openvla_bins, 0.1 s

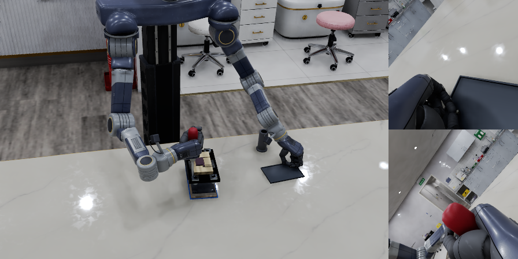R 12 3 1582, 29 -61 74, 95 10 -29, 0, tips 35 62 103, 20 36 71, 5 36 68, -9 33 63, -22 31 60. L 397 155 1814, 4 83 55, -92 -18 35, 0, tips 17 -39 106, 19 -52 108, 7 -44 72, -9 -40 64, -21 -39 57. Base. Camera 1149, 2 -82 -57

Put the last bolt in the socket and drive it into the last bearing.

128 128 128 128 128 128 0 128 128 128 127 128 127 128 128 128 128 128 128 128 128 128 128 128 128 128 128 128 0 128 128 128 128 128 128 128 128 126 128 128 127 128 127 128 128 128 128
